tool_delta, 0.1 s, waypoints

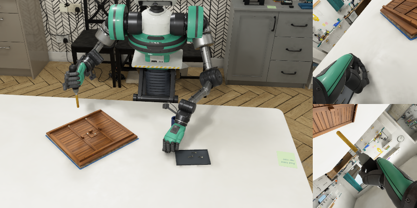R -423 743 1349, -91 4 -41, 40 24 -88, 0, tips 36 65 101, 20 37 70, 6 35 70, -9 29 69, -21 28 68. L 57 1032 1233, -3 100 -4, 57 5 82, 0, tips 18 -39 105, 19 -52 107, 7 -44 67, -10 -40 59, -21 -40 54. Base. Camera 1027, 0 53 85, 100 0 0

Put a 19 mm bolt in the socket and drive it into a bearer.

R500500499500501500500t497506497i500508483m500509481r498512477l499512476 L500501501500501501500t501497499i501502499m500500499r500498499l500499499 B500500500
